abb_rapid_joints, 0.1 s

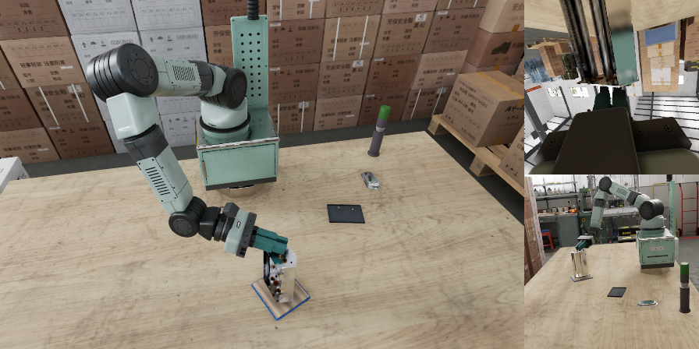R joints 40 59 26 118 81 55 9, 462 50 194, 36 90 -24, -93 37 0, 8. Camera 904 -67 800, -75 13 -65, 18 98 -1
MoveAbsJ [39.7,58.5,26.0,117.9,81.5,54.9,9.1], vmax, fine, tool0;
g_MoveTo 8.3;

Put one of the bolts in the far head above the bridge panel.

MoveAbsJ [39.7,58.7,26.0,118.0,81.6,54.8,8.7], vmax, fine, tool0;
g_MoveTo 0.0;
